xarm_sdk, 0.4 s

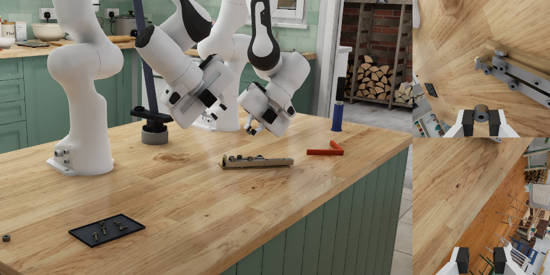R 477 -268 997, 40 59 -70, 40 58 71, 26. L 422 -5 888, -30 -55 -78, 37 68 -63, 16. Camera 1260 -1361 1295, -58 77 -27, 79 61 3
right.set_servo_cartesian([476.5, -267.8, 997.3, 134.4, -0.3, 145.7])
right.set_gripper_position(273)
left.set_servo_cartesian([422.1, -4.6, 888.0, -141.1, -0.2, 151.4])
left.set_gripper_position(166)

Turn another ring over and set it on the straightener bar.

right.set_servo_cartesian([483.3, -315.7, 1026.0, 148.3, 0.2, 135.1])
left.set_servo_cartesian([427.4, 11.1, 868.7, -156.3, -0.2, 143.2])
left.set_gripper_position(126)
